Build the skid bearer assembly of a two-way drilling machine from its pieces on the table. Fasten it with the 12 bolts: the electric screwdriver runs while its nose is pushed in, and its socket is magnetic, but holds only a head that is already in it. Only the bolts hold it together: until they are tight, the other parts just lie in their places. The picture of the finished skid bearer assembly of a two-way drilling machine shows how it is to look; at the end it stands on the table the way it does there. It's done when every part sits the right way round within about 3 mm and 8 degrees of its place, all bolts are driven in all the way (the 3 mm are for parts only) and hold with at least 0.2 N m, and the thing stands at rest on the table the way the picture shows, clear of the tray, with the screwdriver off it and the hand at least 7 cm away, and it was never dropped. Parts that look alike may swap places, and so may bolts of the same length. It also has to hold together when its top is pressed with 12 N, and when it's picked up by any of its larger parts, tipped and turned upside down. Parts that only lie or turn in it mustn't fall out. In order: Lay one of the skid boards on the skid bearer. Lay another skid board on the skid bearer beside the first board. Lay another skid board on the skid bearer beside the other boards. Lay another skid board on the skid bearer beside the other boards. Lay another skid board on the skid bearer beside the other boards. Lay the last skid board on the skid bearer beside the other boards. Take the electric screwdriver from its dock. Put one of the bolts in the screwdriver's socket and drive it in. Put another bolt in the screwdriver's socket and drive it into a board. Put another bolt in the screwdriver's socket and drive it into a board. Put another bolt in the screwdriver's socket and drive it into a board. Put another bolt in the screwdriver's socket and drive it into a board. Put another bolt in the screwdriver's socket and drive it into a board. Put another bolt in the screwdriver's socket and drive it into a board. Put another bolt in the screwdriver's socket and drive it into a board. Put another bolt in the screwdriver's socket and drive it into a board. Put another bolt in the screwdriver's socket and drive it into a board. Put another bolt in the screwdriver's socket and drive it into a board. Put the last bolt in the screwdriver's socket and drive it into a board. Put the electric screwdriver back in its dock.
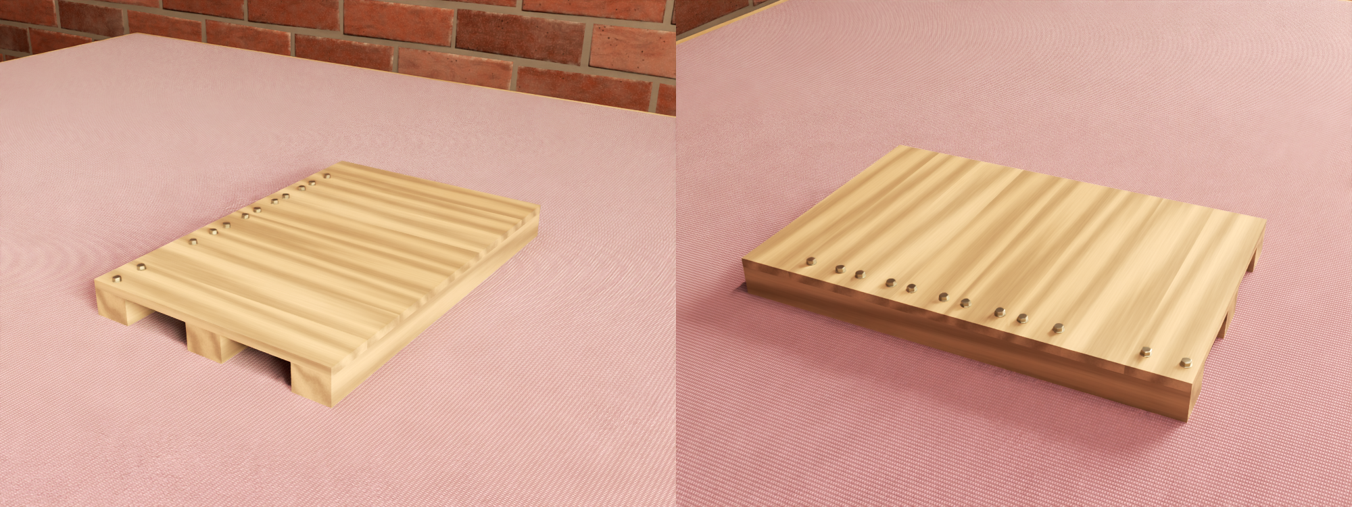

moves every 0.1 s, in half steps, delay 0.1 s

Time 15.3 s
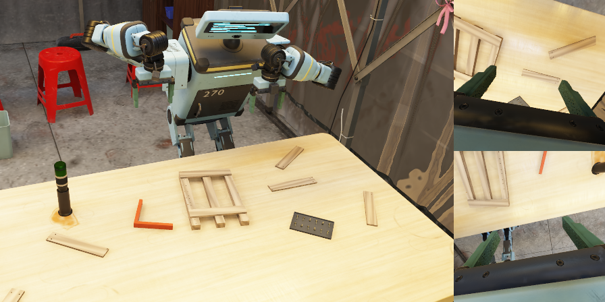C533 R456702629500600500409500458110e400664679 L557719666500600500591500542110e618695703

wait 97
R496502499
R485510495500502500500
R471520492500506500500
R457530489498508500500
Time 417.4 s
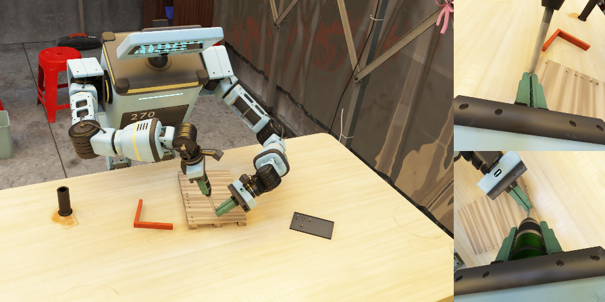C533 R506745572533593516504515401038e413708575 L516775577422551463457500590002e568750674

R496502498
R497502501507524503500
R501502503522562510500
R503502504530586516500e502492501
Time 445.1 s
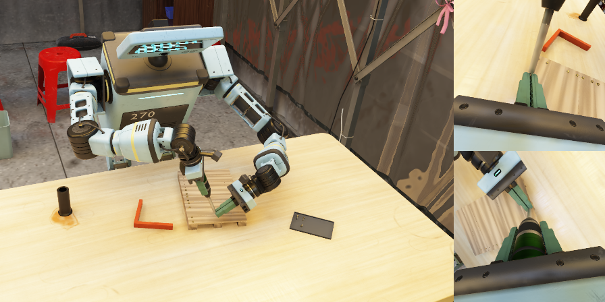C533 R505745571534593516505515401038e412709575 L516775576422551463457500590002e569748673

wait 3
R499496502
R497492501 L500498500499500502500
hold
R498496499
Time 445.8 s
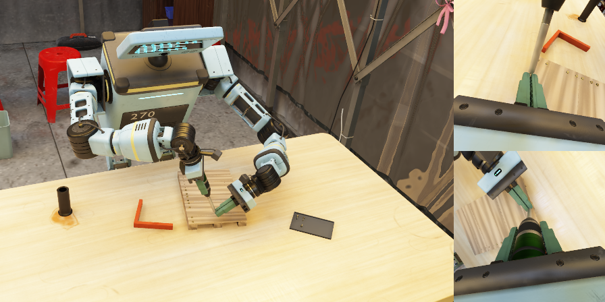C533 R505744571534593515505515401038e411708575 L516775576422550463457500590002e569748673

hold
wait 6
L500502500501500498514
hold
hold
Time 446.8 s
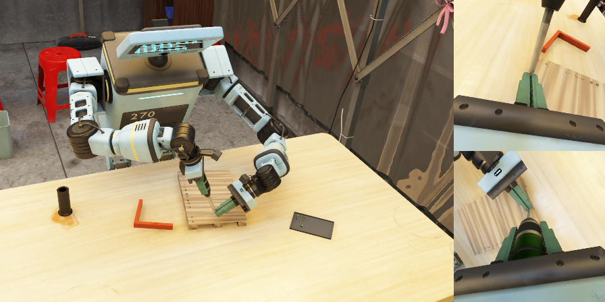C533 R505744571534593516505515401038e411708575 L516775576422550463457500590009e569748673

L499500502
hold
hold
R497496501502502501500 L504498502
R496490503501504503500 L511494505499502497500
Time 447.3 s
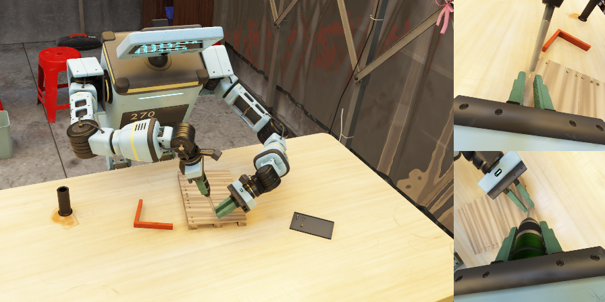C533 R505744571534593516505515401038e411708575 L516775577422551463457500590016e569748673

R490486511500510504500 L523494508495508487500
R485486528503518508500 L537496511492514474500
R477490549507532514500e490480498 L555500515488524459500
R472496569508544521500 L571506518483538441500
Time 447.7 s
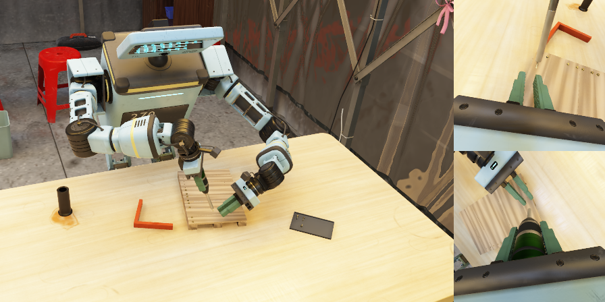C533 R503742574532594514496516401038e410707575 L521774578425557466463507593016e571745674

R470502583506554525500 L580508517484550431500
R468506593506560525500e507476503 L586510518486558425500
R467506595504562524500 L589510517493564426494
R471506595502564523500 L589508517500568429500
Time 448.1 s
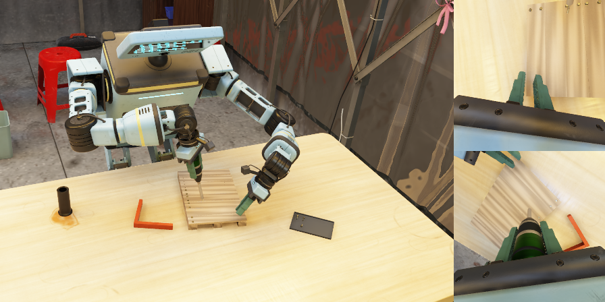C533 R496743594519598507451516414038e411700575 L540776582456588481514527595016e574731668

R473510591501562522500e536476512 L591508518503574437500
R474510585499558522500 L595506518505580447500
R479512570499548517500 L598504517505584460500
R485514551497536512500 L595506518502588477500
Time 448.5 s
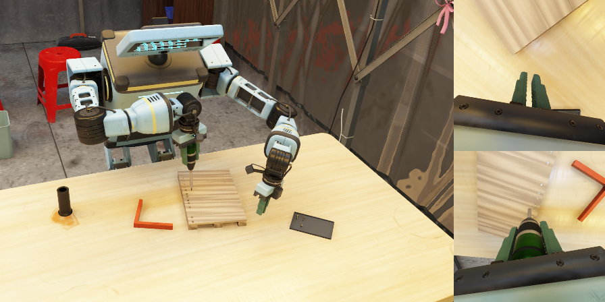C533 R490745613504600502417505444038e419696578 L560778586492600497571508570010e574723664

R492510532497524505500 L594504517501588487500e516482512
R497508516499512502500e509496504 L590504515501586494500
R497506505501504503500 L583500512499584497500
L578500508498580499500
